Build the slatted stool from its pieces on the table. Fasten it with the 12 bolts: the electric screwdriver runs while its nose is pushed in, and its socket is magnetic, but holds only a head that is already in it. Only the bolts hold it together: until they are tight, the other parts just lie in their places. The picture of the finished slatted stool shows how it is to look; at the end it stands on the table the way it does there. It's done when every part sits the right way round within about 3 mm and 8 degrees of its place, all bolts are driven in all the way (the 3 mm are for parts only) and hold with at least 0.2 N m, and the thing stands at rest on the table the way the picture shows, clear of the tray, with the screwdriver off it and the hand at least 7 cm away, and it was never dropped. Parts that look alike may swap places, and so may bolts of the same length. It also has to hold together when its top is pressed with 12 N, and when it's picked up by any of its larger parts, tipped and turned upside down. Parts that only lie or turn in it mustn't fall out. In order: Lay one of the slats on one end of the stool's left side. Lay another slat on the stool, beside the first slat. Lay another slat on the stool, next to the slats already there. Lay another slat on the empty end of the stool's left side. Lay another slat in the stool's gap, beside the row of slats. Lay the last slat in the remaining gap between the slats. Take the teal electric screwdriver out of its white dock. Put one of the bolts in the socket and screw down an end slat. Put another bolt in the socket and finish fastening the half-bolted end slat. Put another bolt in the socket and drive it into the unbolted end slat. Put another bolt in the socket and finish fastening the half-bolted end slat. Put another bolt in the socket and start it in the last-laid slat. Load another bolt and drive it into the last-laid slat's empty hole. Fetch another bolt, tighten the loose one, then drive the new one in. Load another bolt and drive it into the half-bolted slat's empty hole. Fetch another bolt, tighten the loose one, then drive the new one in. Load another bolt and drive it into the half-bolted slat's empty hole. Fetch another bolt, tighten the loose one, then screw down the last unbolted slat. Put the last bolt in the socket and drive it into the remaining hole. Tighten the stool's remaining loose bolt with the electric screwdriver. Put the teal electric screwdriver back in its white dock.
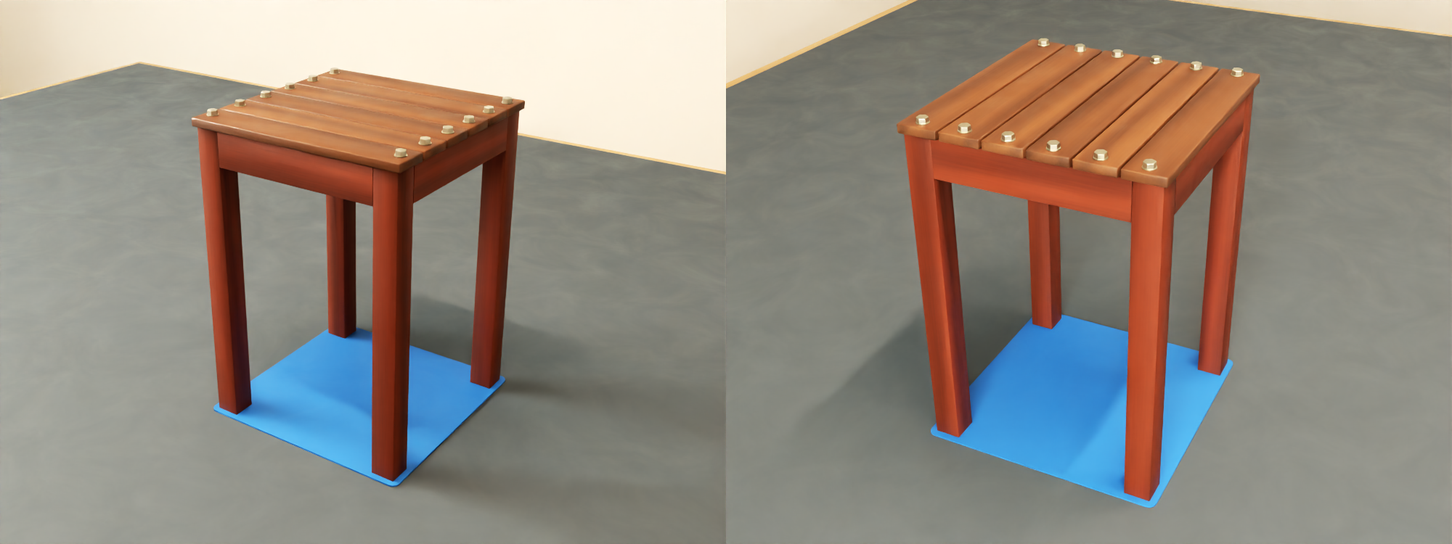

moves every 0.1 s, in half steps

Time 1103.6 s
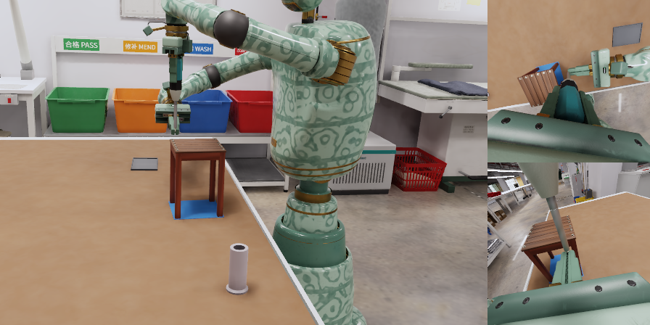C517 R450597650519535408402500480002e470567766 L450557650500600501522499597034e492515592

L501498498
L503498499
hold
L504498500
L504498502
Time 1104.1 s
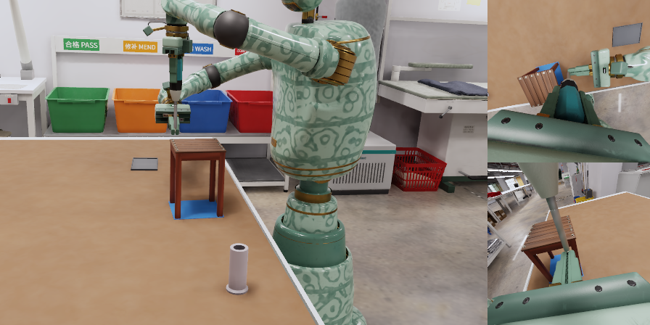C517 R450597650519535408402500479002e470567766 L450557650499600501522499597034e492515591

L503498503
L501498503
L499498502
L499498502
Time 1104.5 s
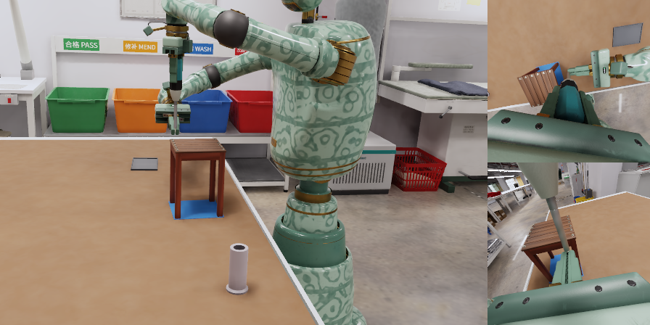C517 R450597650519535408402500479002e470567766 L450557651499600500522500597034e492515592

hold
L502498501
L503498499500482500500
L503500499500458500500
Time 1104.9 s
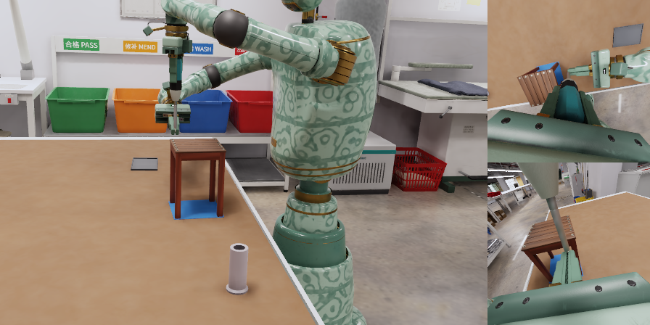C517 R450597650519535408402500479001e470567766 L450557651500600500518500598034e492515592

L502500501499442502500
L502500501499438502500
L502500501500456500500
R502496501498500499500 L502500501500480500500
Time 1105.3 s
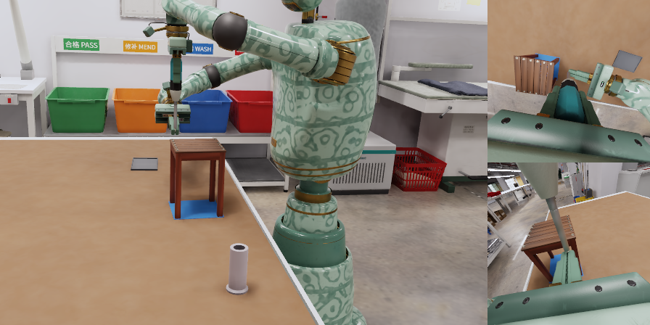C517 R450597650519535408402500479001e470567766 L450557651499600500479500598034e491516592

hold
hold
hold
hold
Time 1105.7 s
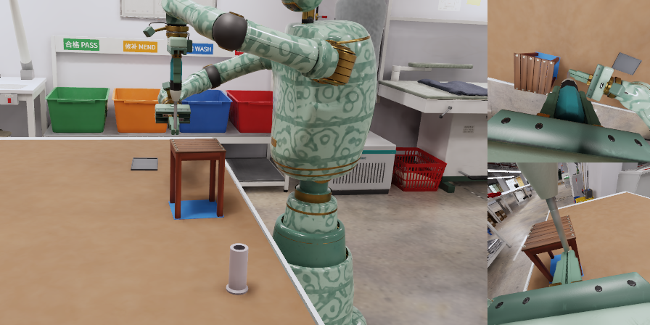C517 R450597650519535408402500479001e471567766 L450557651499600500477500597034e491516592

hold
hold
hold
hold
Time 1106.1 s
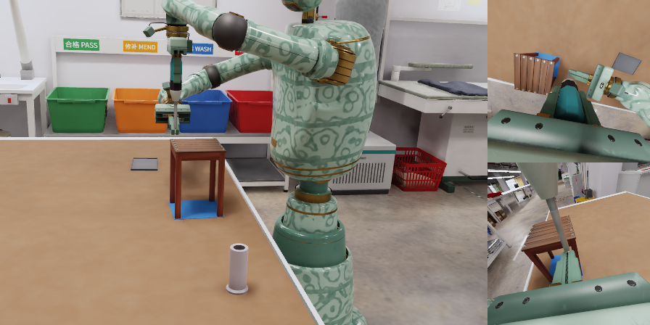C517 R450597650519535408402500479001e471567766 L450557651499600500477500597034e491516592

L502498501500496500500
L502498501500476500500
L502498501500452500500
L502498501500440500500
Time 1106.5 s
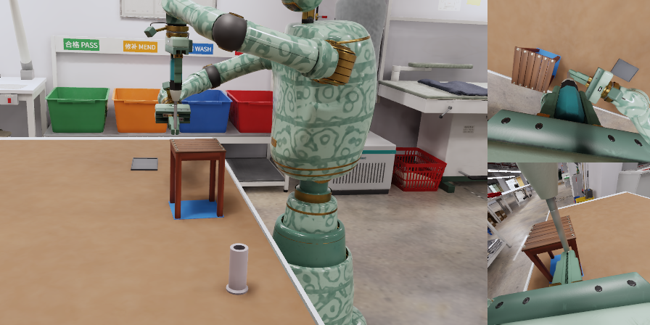C517 R450597650519535408402500479002e470567766 L450557651499600500461500592034e491517592

L502498501500442500500
L502498501500464500500
L502498501500486500500
hold
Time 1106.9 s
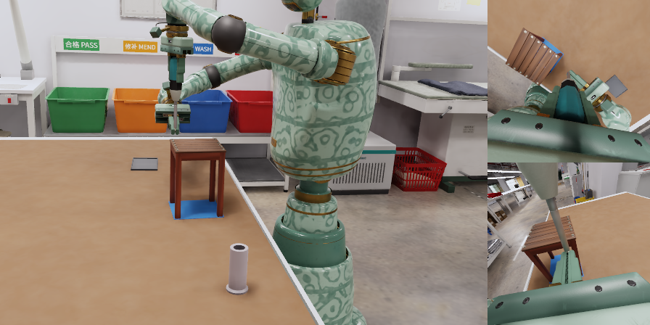C517 R450597650519535408402500479002e471567766 L450557651500600499437500578034e491518593

hold
hold
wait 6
L502498501500486500500
L502500501500462500500
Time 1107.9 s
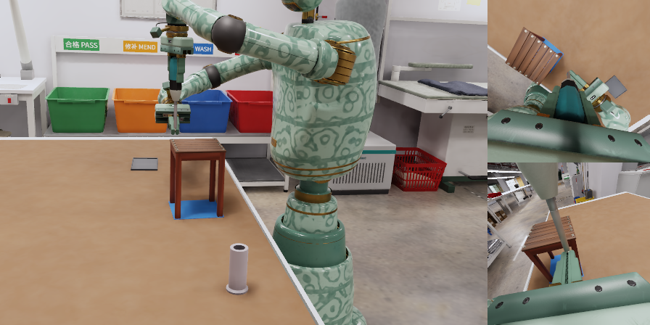C517 R450597650519535408402500479002e471567766 L450557651500600499434500575034e491518593

L502500501500446500500
L502498501500440500500e496520500
L502498501500452500500
L502498501502474501500
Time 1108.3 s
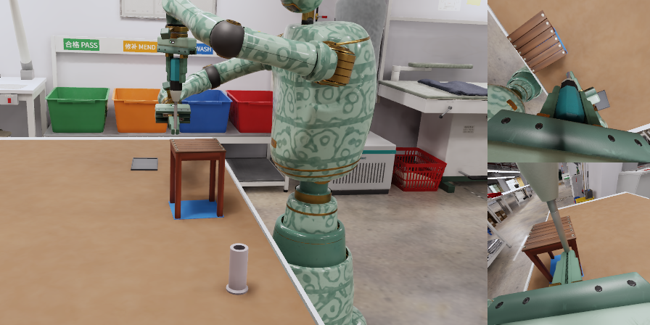C517 R450597650519535408402500479001e470568766 L450558650500600499411500545033e490522593

hold
L503496499500500500500
L502496501
hold
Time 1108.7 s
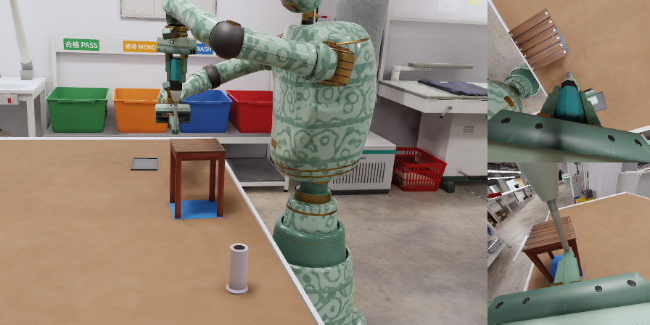C517 R450597650519534408402500479000e470568766 L450558650500600499409500542034e490522593

L502500501
L503498499
hold
L502496501
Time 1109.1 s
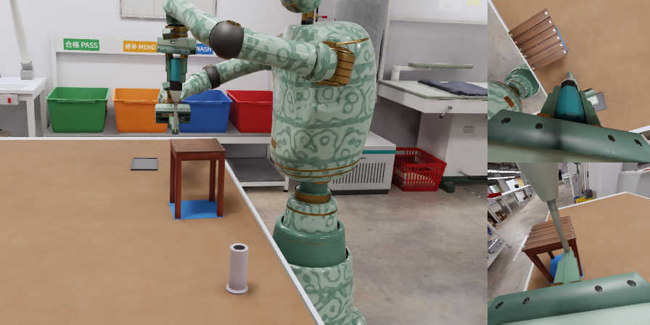C517 R450597650519534408402500479000e470568766 L450558650500600499409501542034e490522593

hold
hold
hold
hold
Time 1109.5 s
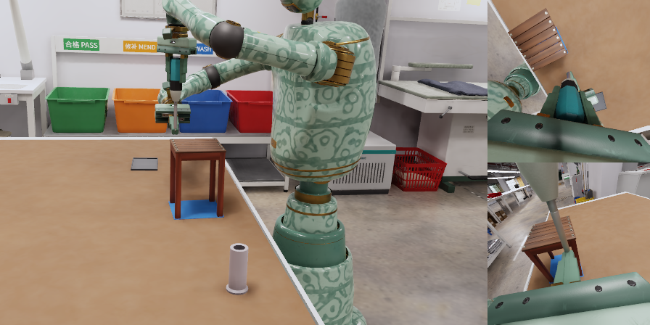C517 R450597650519534408402500479000e470568766 L450558650500600499409500542034e490522593

hold
hold
hold
hold
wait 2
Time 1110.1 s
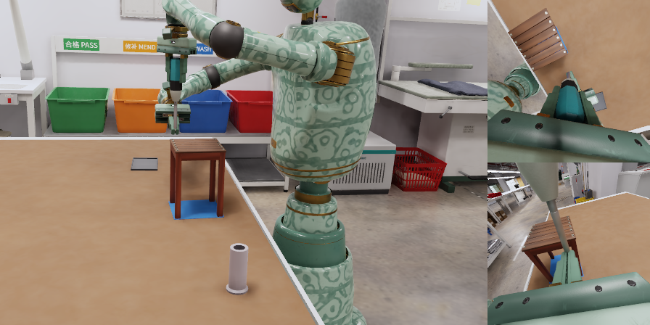C517 R450597650519534408402500479001e470568766 L450558650500600499409500542034e490522593

hold
hold
hold
hold
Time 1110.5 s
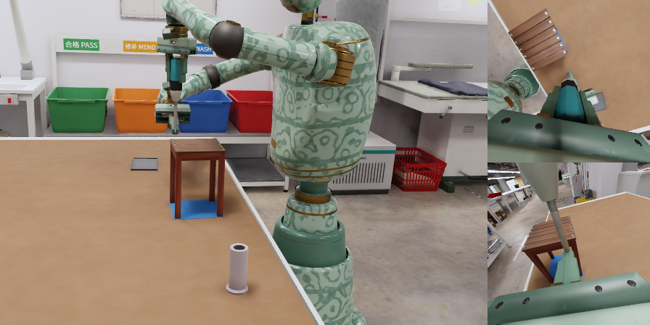C517 R450597650519534408402500479000e470568766 L450558650499600499409500542034e490522593

hold
hold
hold
hold
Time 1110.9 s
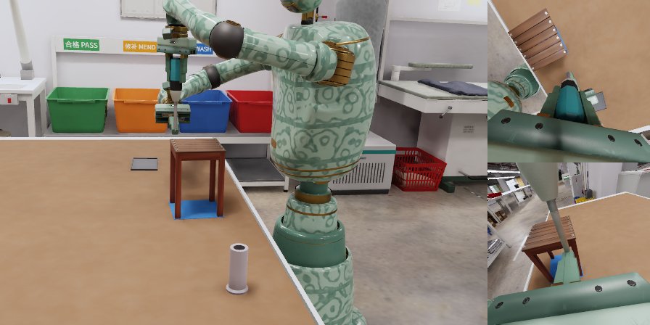C517 R450597650519534408402500479000e470568766 L450558650500600499409500543034e490522593

hold
hold
hold
hold
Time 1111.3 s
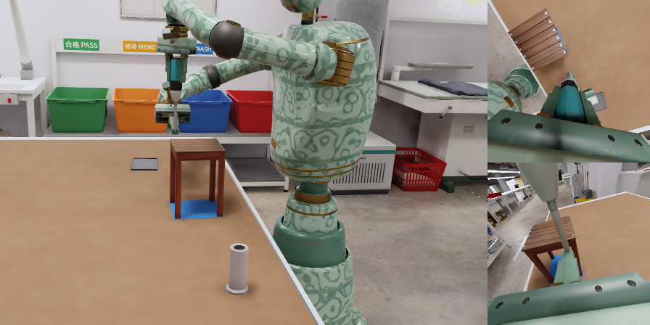C517 R450597650519534408402500479000e470568766 L450558650500600499409500542034e490522593

hold
hold
hold
hold
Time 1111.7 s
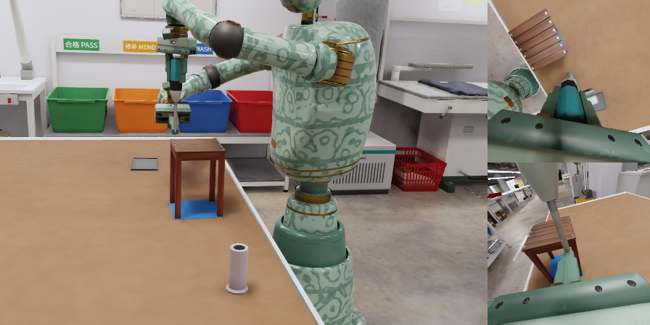C517 R450597650519534408402500480000e470568766 L450558650500600499409500542034e490522593

hold
hold
hold
hold
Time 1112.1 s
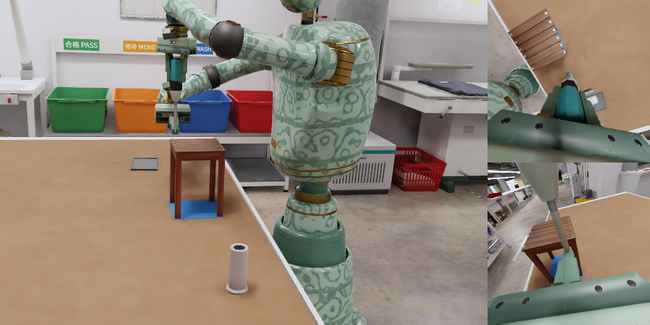C517 R450597650519534408402500479000e470568766 L450558650500600499409500542034e490522593

hold
hold
hold
hold
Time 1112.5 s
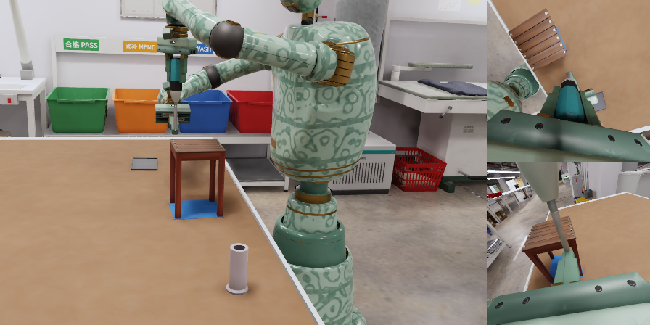C517 R450597650519534408402500479000e470568766 L450558650500600499409500542034e490522593

hold
hold
hold
hold
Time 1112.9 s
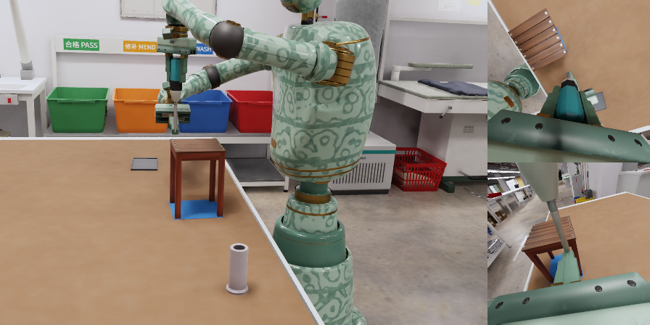C517 R450597650519534408402500479000e470568766 L450558650500600499409500542034e490522593

hold
hold
hold
hold
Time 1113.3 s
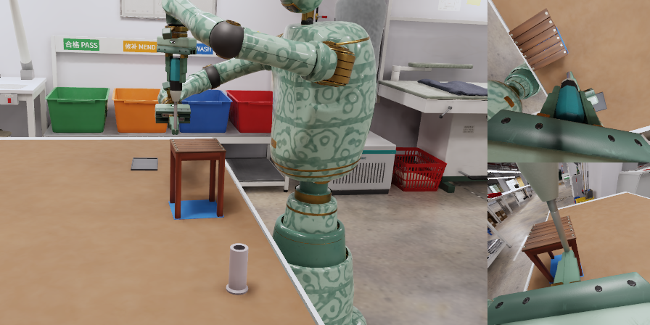C517 R450597650519534408402500479000e470568766 L450558650500600499409500542034e490522593

hold
hold
hold
hold
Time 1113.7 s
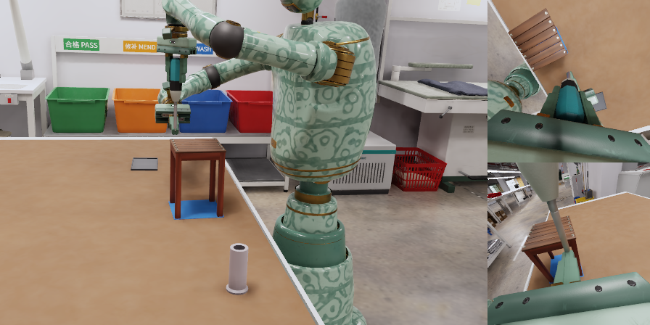C517 R450597650519535408402500480000e470568766 L450558650500600499409500542034e490522593

hold
hold
hold
hold
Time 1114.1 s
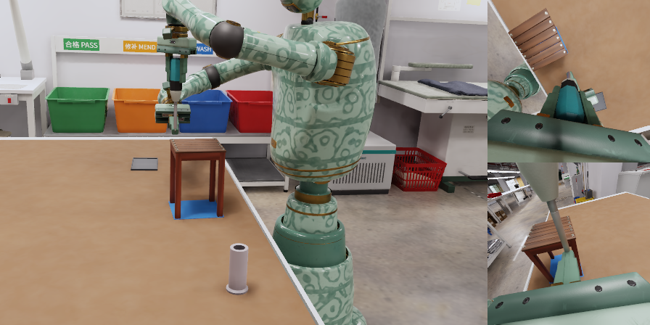C517 R450597650519534408402500479000e470568766 L450558650500600499409500542034e490522593

L502500501
L502498501
hold
hold
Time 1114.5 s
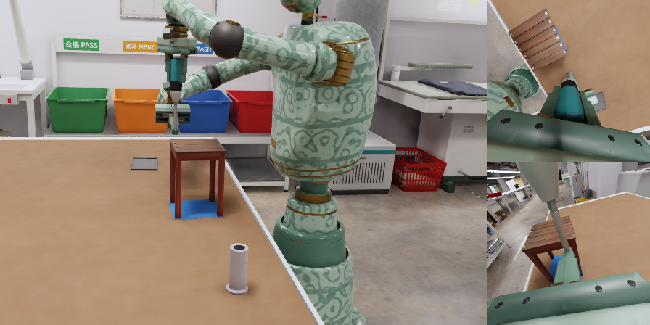C517 R450597650519535408402500479000e470568766 L450558650500600499409500542034e490522593

hold
hold
hold
hold
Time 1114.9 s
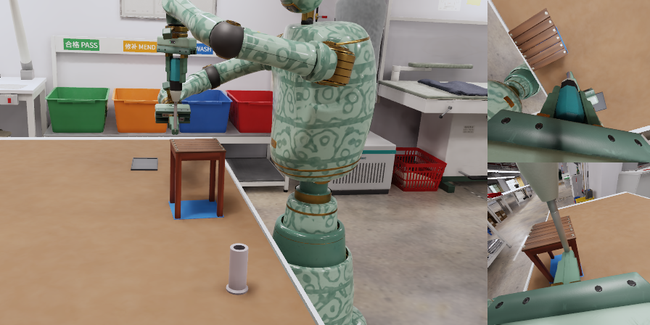C517 R450597650519535408402500479000e470568766 L450558650500600499409500542034e490522593

hold
hold
hold
hold
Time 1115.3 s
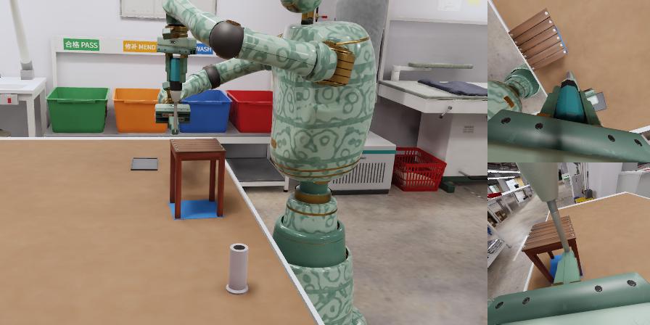C517 R450597650519535408402500479000e470568766 L450558650500600499409500542034e490522593

hold
hold
L502500501
L502498501
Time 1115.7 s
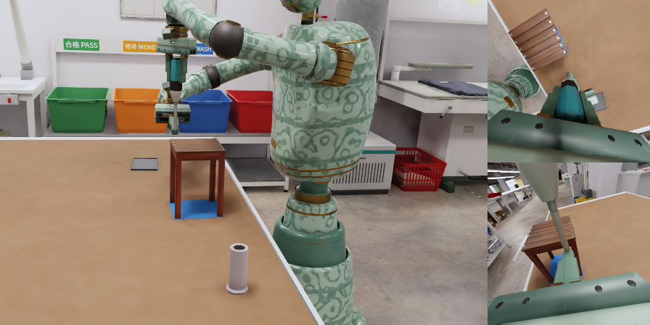C517 R450597650519535408402500479000e470568766 L450558651500600499409500543034e490522593

hold
hold
hold
hold
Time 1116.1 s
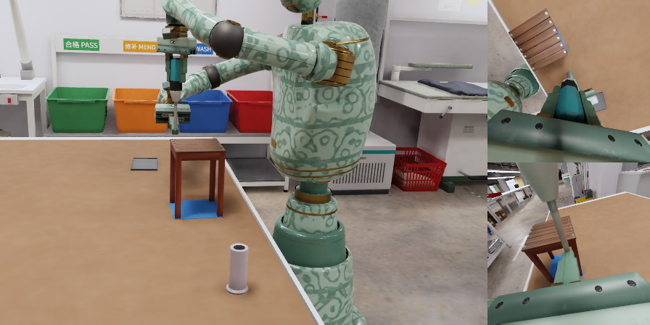C517 R450597650519535408402500479000e470568766 L450558650500600499409500542034e490521593

hold
hold
hold
hold
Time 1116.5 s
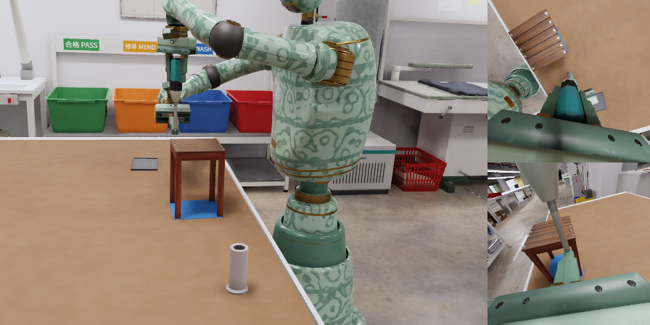C517 R450597650519535408402500479000e470568766 L450558650500600499409500542034e490521593

hold
hold
hold
hold
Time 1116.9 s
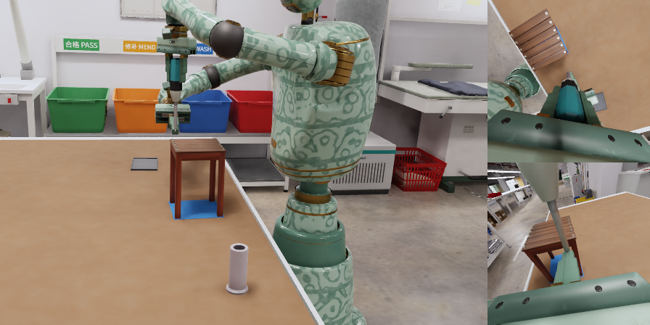C517 R450597650519535408402500480000e470568766 L450558650500600499409501542034e490521593

hold
hold
hold
hold
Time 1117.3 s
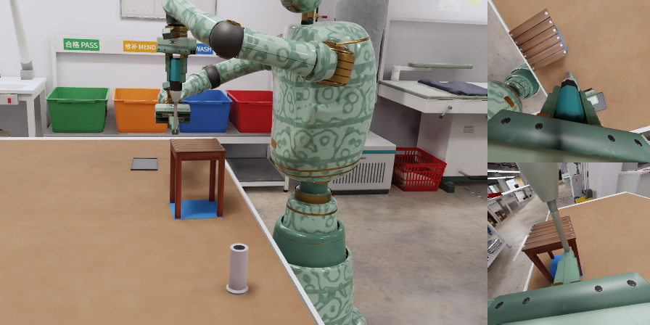C517 R450597650519535408402500479000e470568766 L450558650500600499409500542034e490521593

hold
hold
hold
hold
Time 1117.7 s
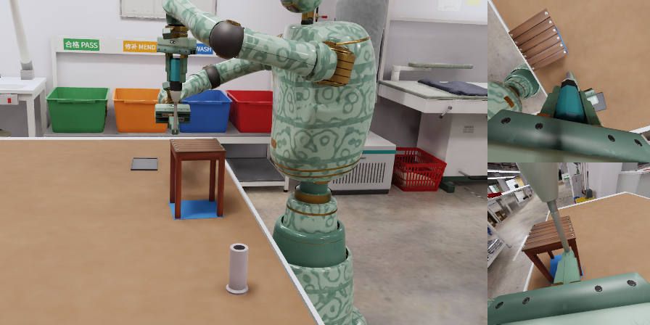C517 R450597650519535408402500479000e470568766 L450558650500600499409500542034e490521593

hold
hold
hold
hold
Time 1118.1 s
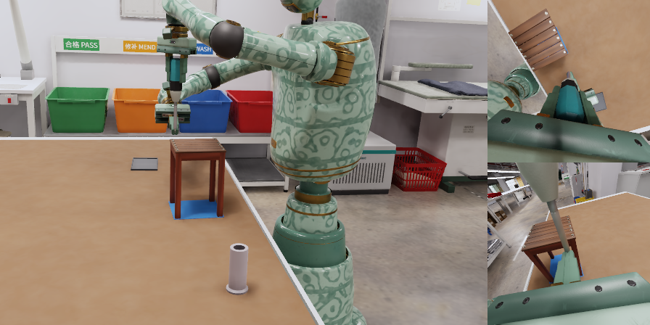C517 R450597650519535408402500479000e470568766 L450558650500600499409501543034e490521593

hold
hold
hold
hold
